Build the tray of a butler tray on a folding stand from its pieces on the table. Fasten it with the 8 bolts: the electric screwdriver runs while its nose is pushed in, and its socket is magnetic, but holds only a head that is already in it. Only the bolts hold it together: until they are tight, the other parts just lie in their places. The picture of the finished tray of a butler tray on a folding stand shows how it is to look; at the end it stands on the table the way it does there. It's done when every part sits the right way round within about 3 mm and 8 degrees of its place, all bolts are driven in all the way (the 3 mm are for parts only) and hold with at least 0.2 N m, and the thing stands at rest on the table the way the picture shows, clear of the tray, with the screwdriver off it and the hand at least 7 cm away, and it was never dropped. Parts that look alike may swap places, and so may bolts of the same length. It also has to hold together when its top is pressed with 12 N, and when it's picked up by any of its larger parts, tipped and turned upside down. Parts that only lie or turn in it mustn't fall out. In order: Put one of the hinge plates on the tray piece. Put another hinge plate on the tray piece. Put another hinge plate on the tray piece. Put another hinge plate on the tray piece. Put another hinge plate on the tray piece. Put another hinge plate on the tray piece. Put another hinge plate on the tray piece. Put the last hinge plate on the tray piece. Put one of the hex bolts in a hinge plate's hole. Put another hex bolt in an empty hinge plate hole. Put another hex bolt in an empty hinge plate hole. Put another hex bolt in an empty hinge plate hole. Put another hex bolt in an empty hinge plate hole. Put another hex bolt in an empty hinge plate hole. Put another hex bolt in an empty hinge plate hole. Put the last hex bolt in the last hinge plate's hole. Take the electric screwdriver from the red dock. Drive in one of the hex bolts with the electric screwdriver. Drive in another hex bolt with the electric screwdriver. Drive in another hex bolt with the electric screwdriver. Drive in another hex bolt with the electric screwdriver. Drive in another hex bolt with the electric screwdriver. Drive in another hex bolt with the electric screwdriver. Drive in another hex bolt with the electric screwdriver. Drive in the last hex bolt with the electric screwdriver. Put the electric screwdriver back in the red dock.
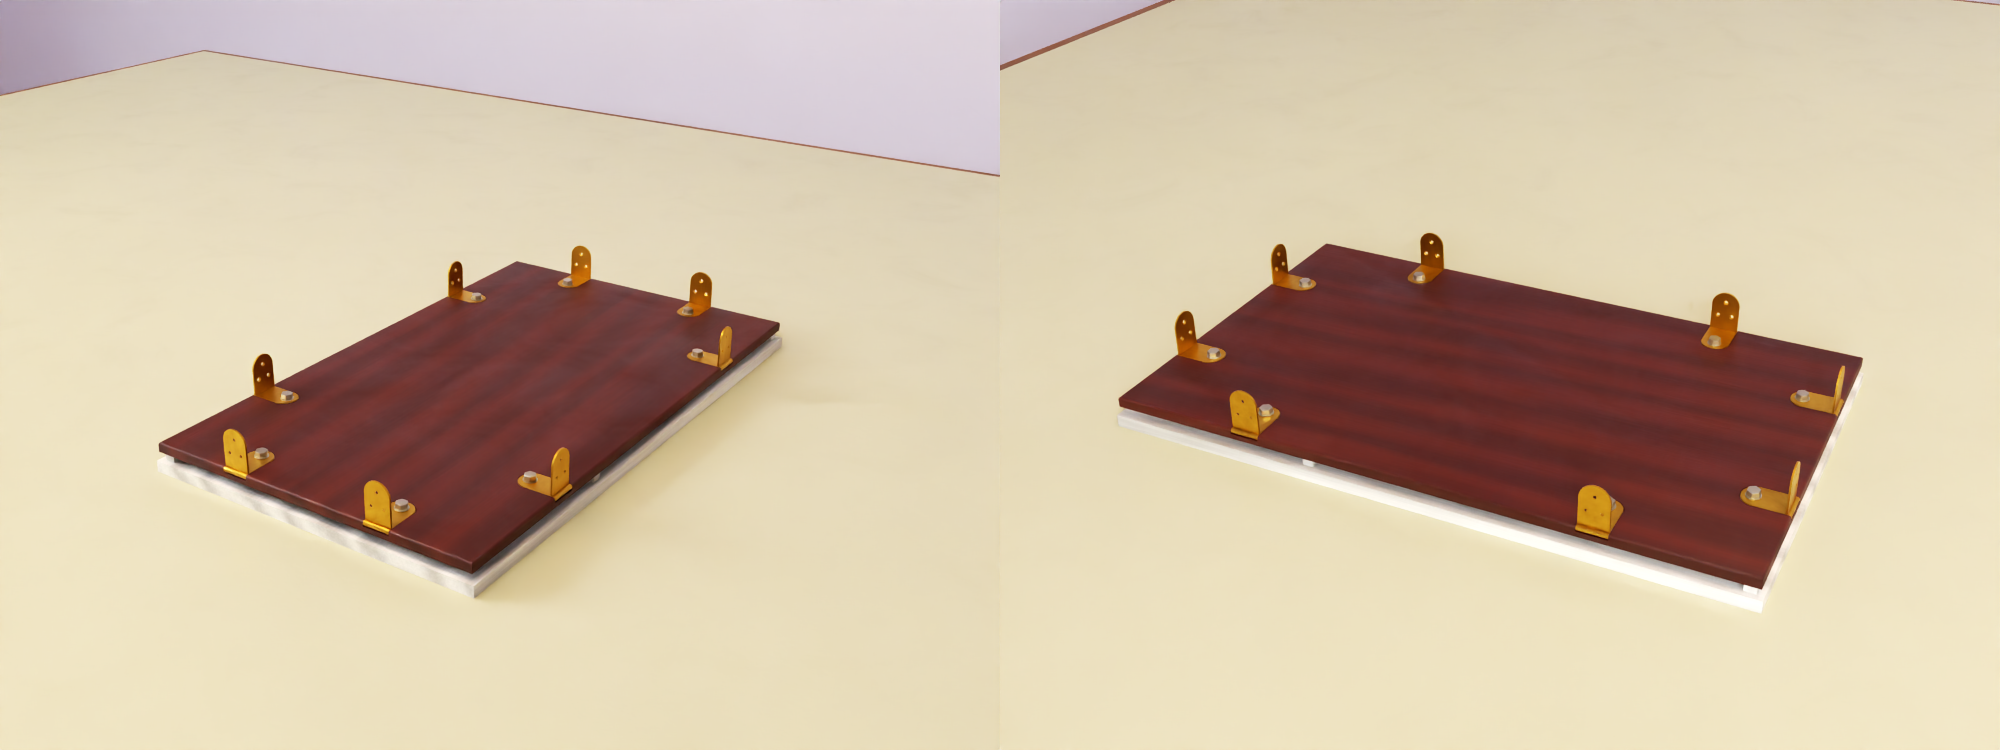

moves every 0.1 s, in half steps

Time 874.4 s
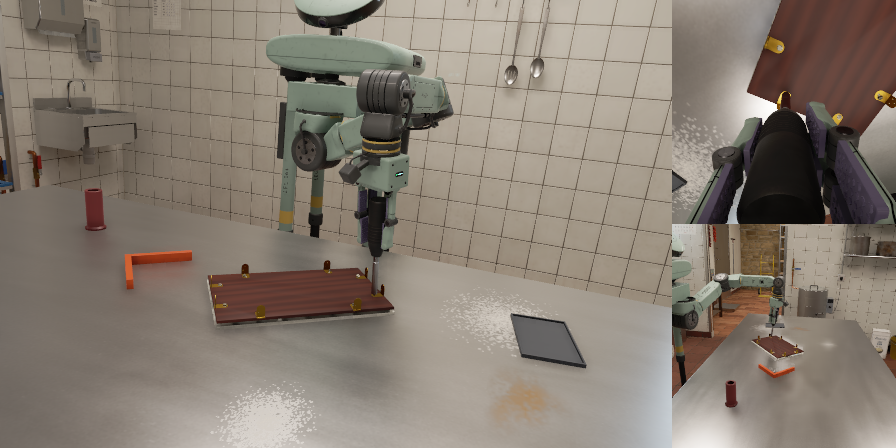C517 R525570457507599509433498574033e555516535

R497500499
hold
R501502502e508510503
R503502507494500505500
R508500512488500508500e535518530
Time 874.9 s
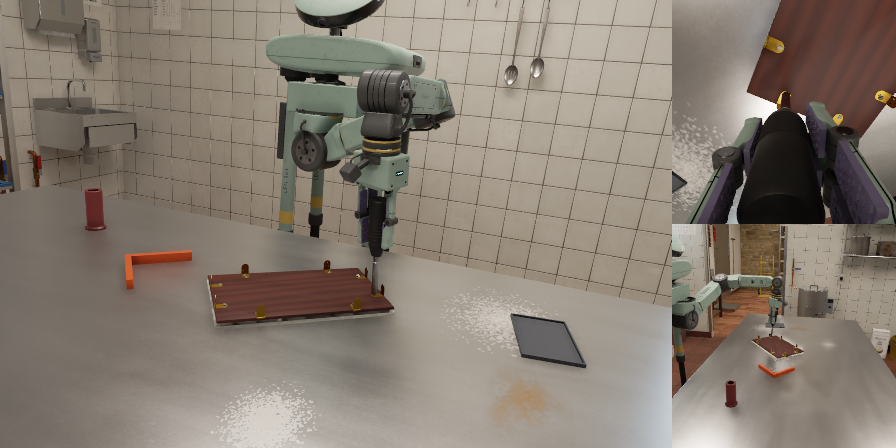C517 R525571458506600506433500575033e556516537

R509500516487500510500
R509502516487500510500e541524539
R505502511490500507500
R502502505
hold
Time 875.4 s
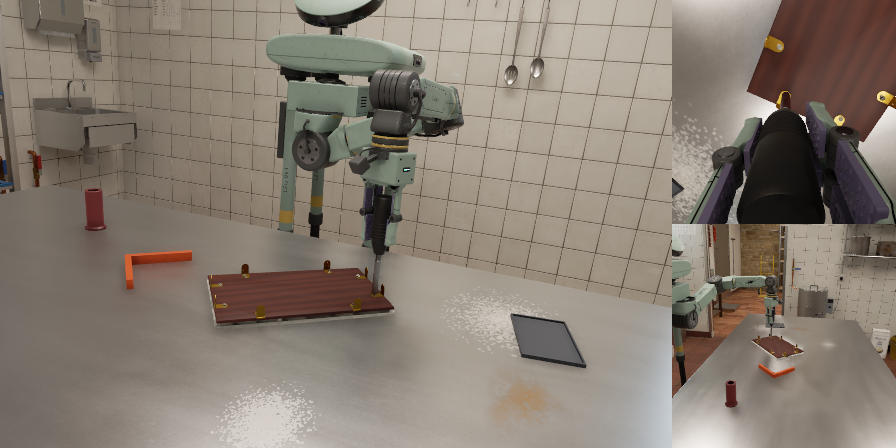C517 R527570461501600497433502575033e564520544

hold
hold
hold
hold
hold
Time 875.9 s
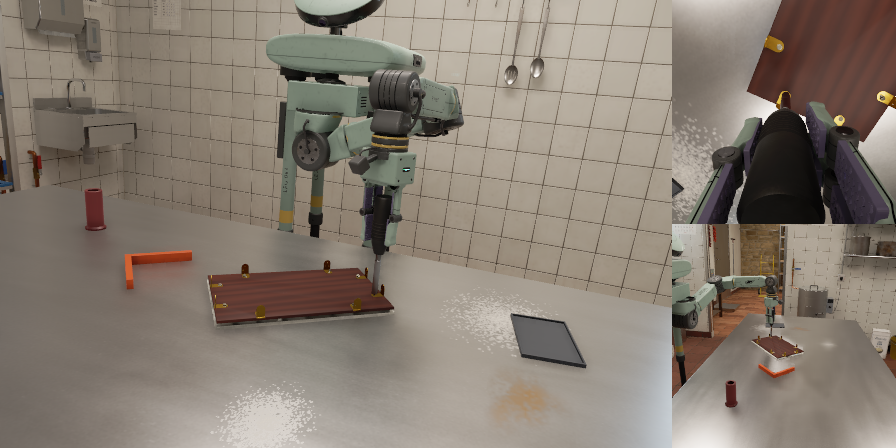C517 R527570461501600497433503575033e564520544

hold
hold
hold
hold
hold
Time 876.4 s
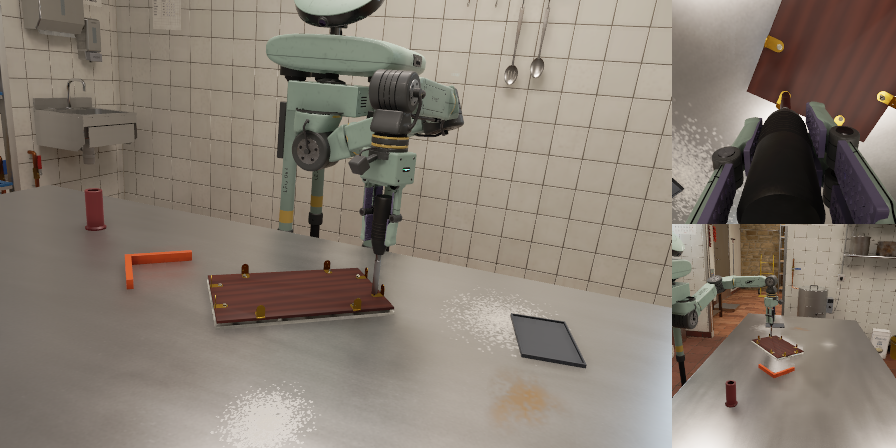C517 R527570461501600497433503575033e564520544

hold
R500504500
hold
R498506501
R498508501
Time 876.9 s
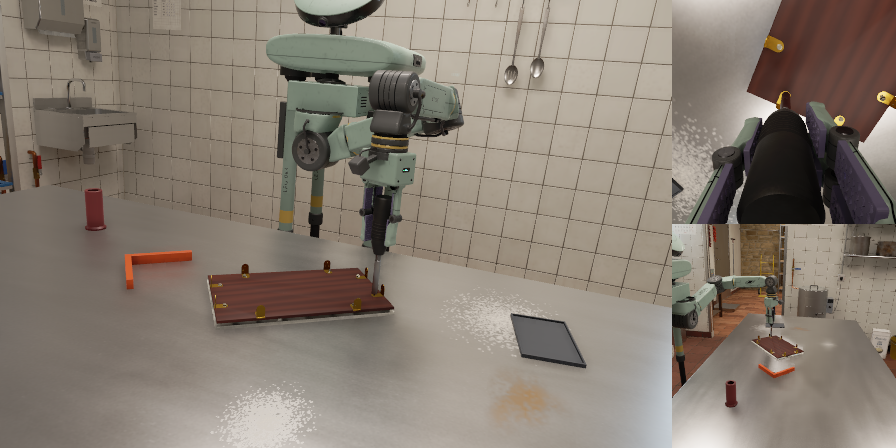C517 R527571461501600497433503574033e564520544

R498510501
hold
R500508500
R500510500
hold
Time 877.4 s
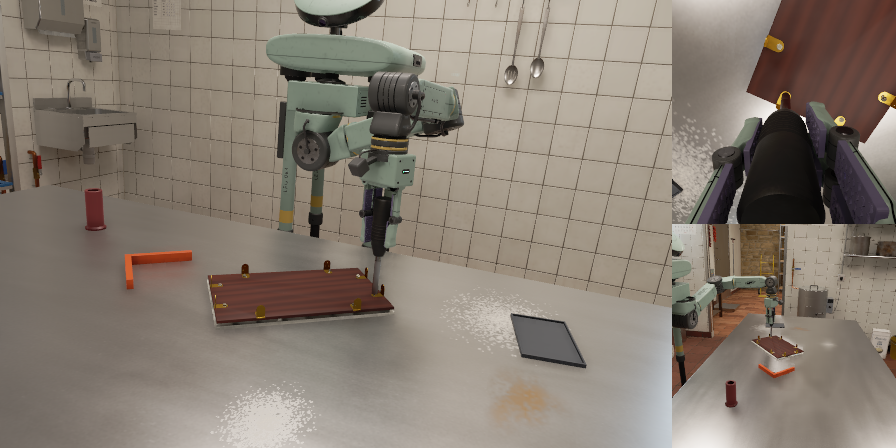C517 R527571461501600497433503574033e564521544

R500510500
R500510500
R500512500
R500512500
hold
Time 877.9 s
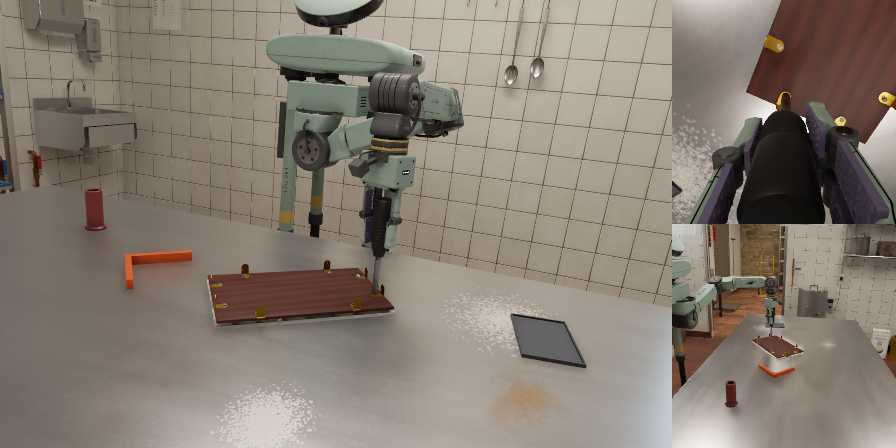C517 R527572461501600497433503574033e564521544

hold
hold
hold
hold
hold
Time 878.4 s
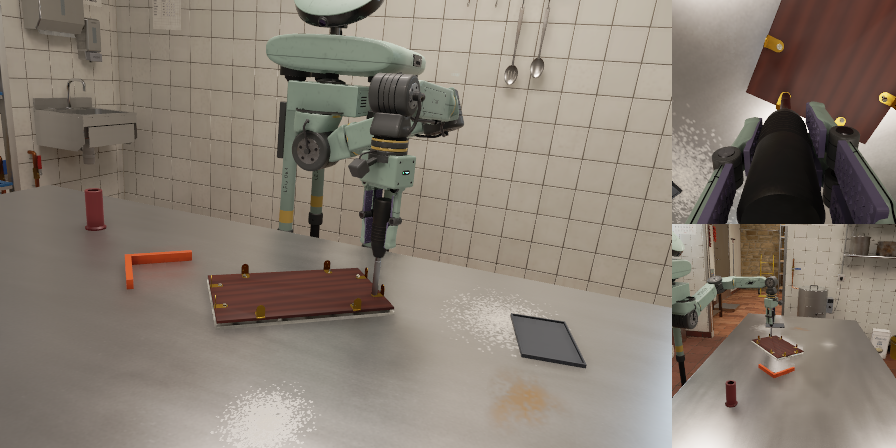C517 R527572461501600497433503574033e564521544

hold
hold
hold
hold
hold
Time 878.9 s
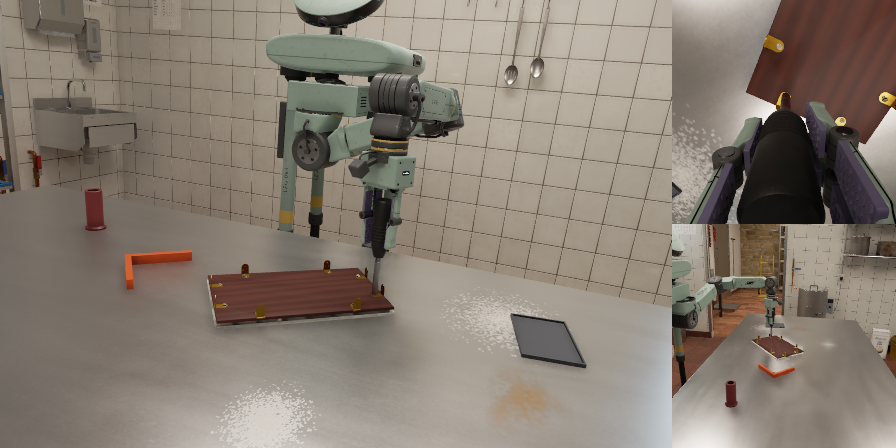C517 R527572461501600497433503574033e565521544

hold
hold
hold
hold
hold
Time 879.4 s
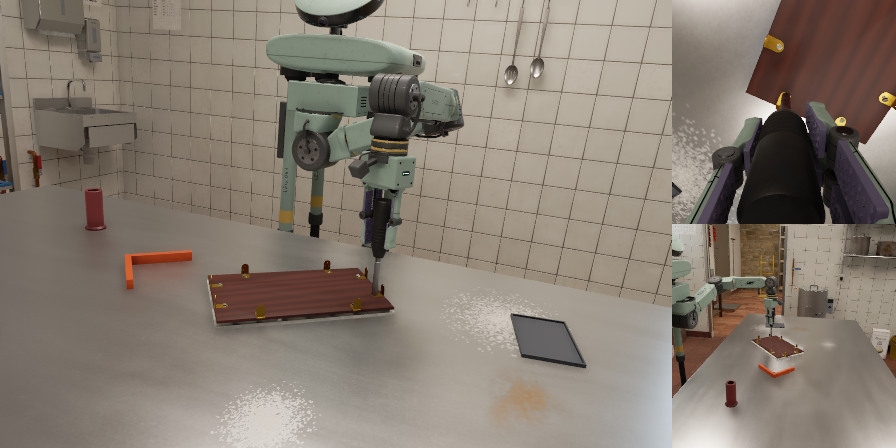C517 R527572461501600497433503574033e565521544

hold
hold
hold
hold
hold
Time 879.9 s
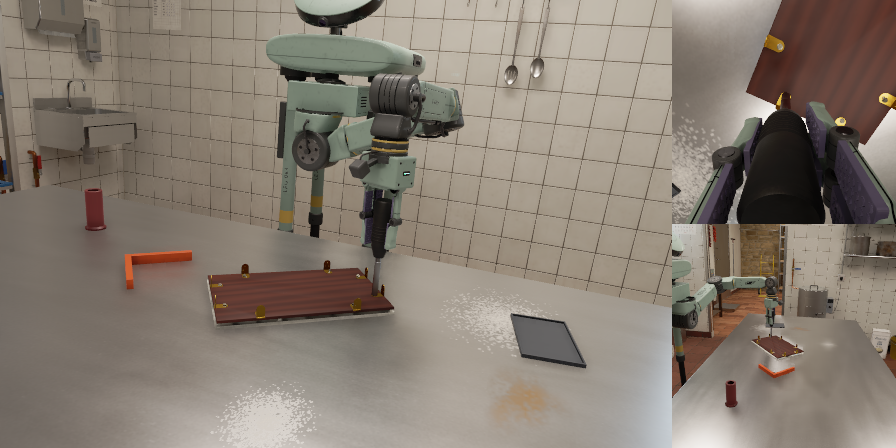C517 R527572461501600497432502574033e565521544

hold
hold
hold
hold
hold
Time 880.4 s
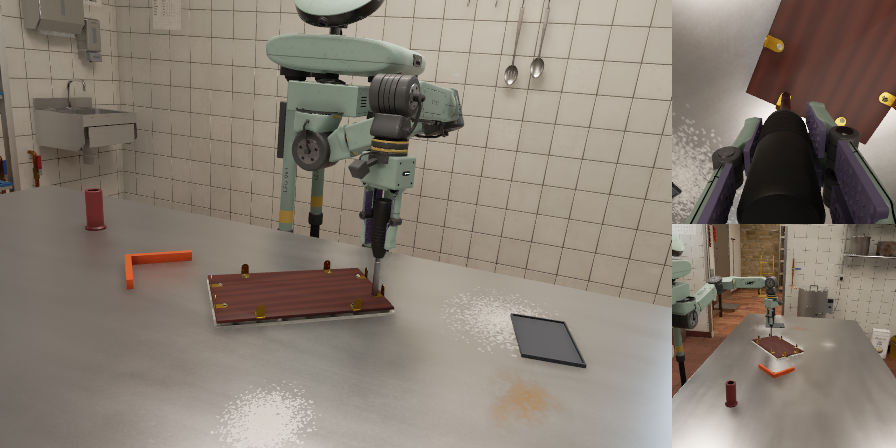C517 R527572461501600497433503574033e565521544

hold
hold
hold
hold
hold
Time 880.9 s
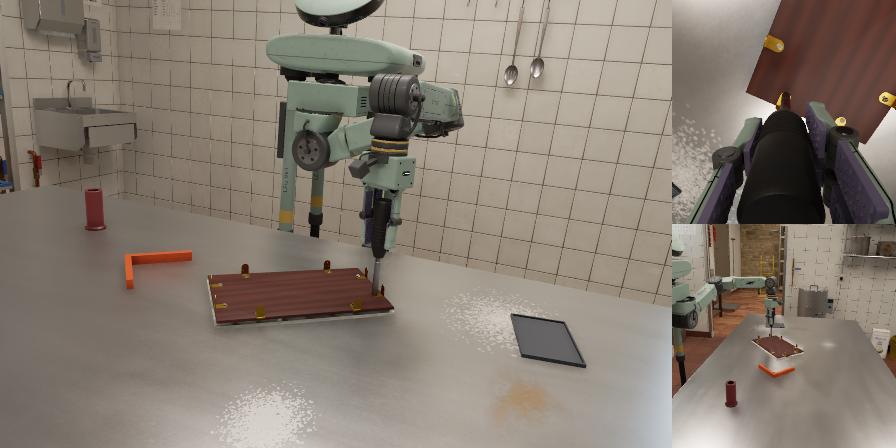C517 R527572461501600497433503574033e565521544

R500504500
R501498502
R504496505496500502500
R505500511491500504500
R510502517484500507500
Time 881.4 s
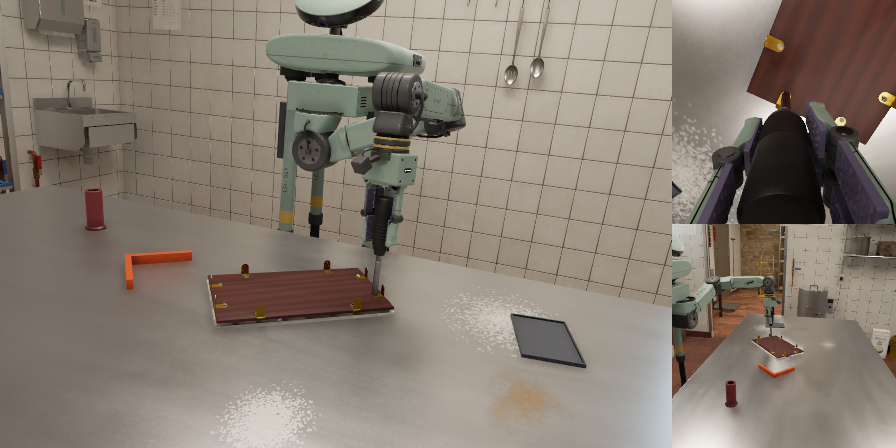C517 R528571463499600492433505574033e566521547

R512502523478500510500
R511504526476500511500
R510506528474500510500
R510508528474500510500
R510508526474500511500
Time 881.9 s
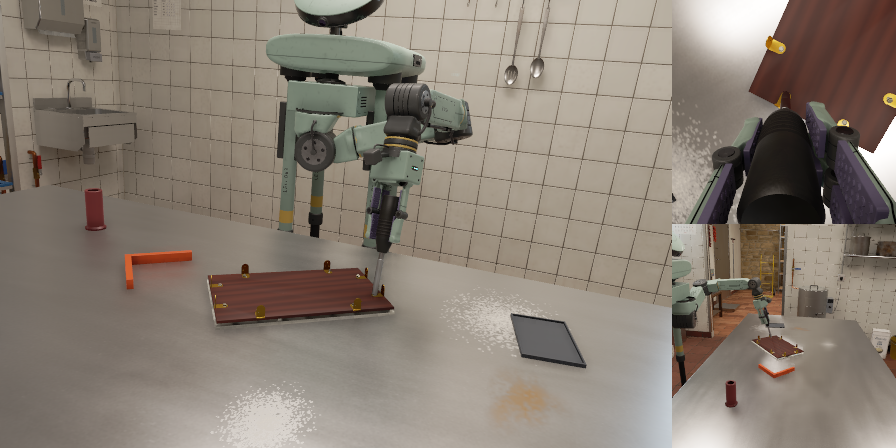C517 R531573470489594468432517571033e577528567

R511510524476500511500
R510510522476502511500
R507504516482502508500
R504496509491500504500
R502492504496500502500
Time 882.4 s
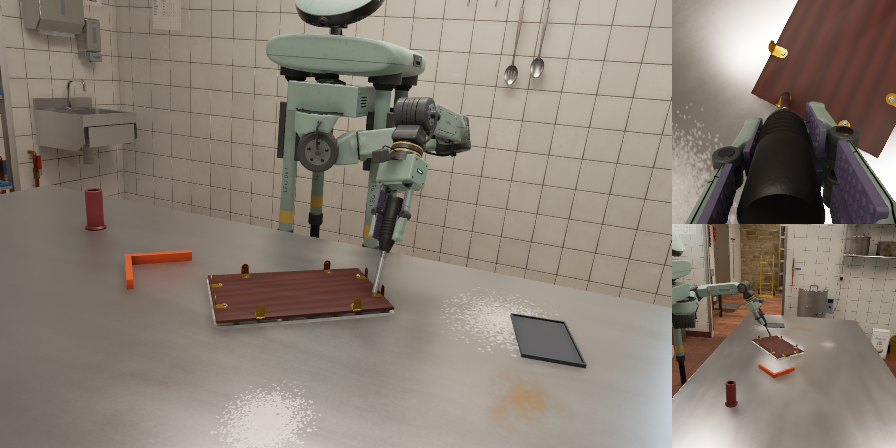C517 R532574474483587453431523568033e582537582

hold
R501498502
hold
hold
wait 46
R501492502502492504500
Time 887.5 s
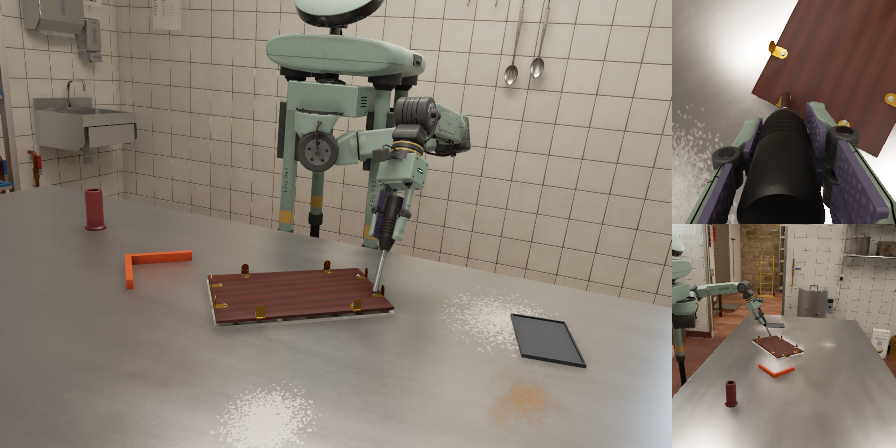C517 R532573474483587453431523568033e582537583

R501484502505482506500
R500478504509472511500
R498478505512468512500
R494482507513466514500
R492486512510466513500
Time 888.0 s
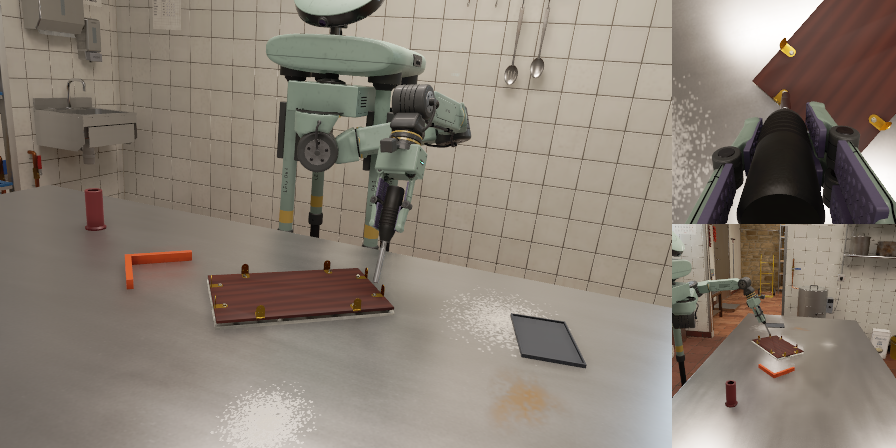C517 R532569476485589457413509549033e581531582

R490490517510466513500
R488494523510464513500
R486496524512464512500
R488496523512464512500
R488494523509466511500
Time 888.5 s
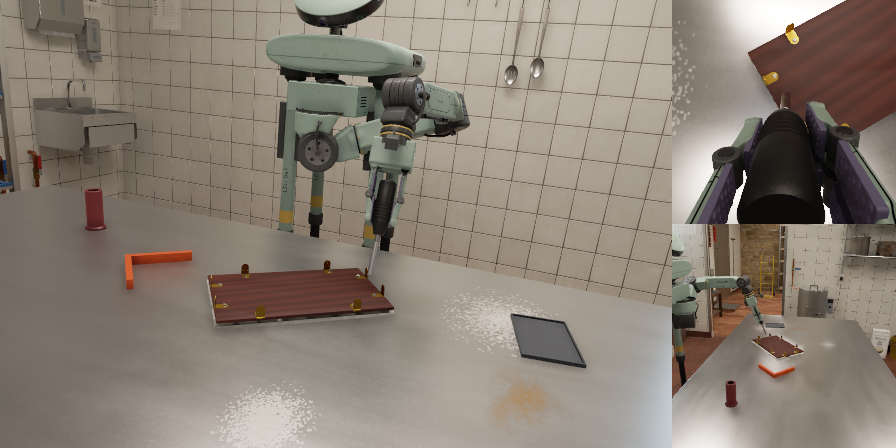C517 R529568481489592462402495518033e579524583

R489494525509466511500e492484508
R486494524509464511500e499504498
R486496522511464510500
R486494522511464510500e497490497
R488494523509464509500e502502495
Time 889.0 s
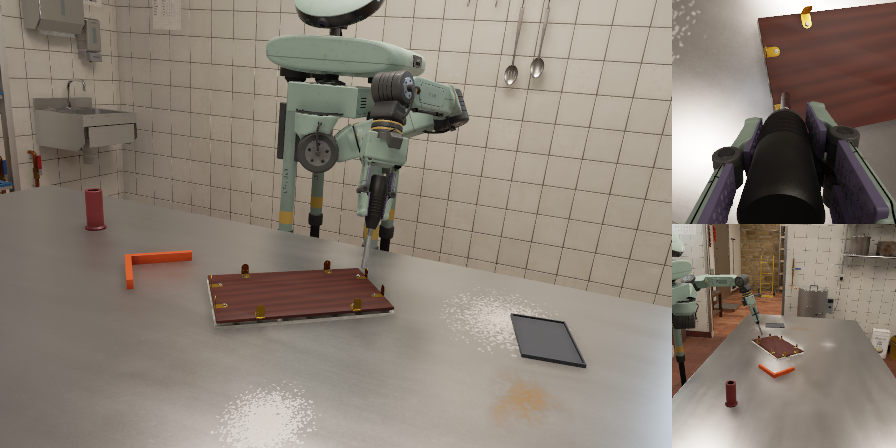C517 R525566487492594467402486484033e577521584

R486494524509462509500e504508494
R487496521509462509500
R487496521508466508500e495490498
R490496517507472506500e501506493
R494498511504480505500e504514489
